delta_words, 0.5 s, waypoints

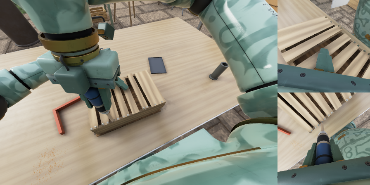R -95 216 111, -2 98 -20, 100 0 -10, 32. L -62 360 263, 74 57 -36, -44 0 -90, 0. Base. Head -24 57. Camera 456, 0 84 55, 100 0 0

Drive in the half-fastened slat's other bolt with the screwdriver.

R right 2 down 2 away 3 tipaway 0 close 10 L down 4 tipleft 1 open 1 B500501500 E500500
